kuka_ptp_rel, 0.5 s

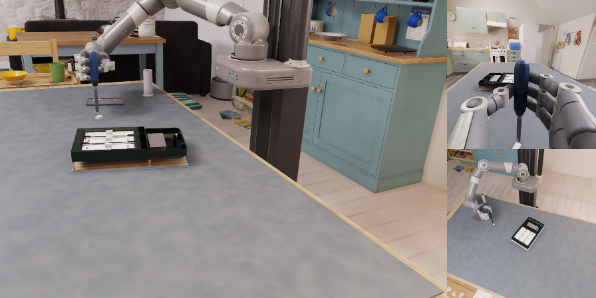R joints 62 69 37 80 7 106 -76, 606 -120 182, 18 98 -3, 98 -18 -1, 21, tips 0 -24 176, 30 20 178, 0 20 178, -30 20 177. Torso joints 704. Base. Camera 809 1403 490, -40 -84 -37, -91 41 5

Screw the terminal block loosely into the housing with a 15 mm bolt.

PTP_REL {A1 -0.21, A2 0.49, A3 -0.11, A4 -0.16, A5 0.03, A6 -0.29, A7 -0.12}
GRIP(5.8)
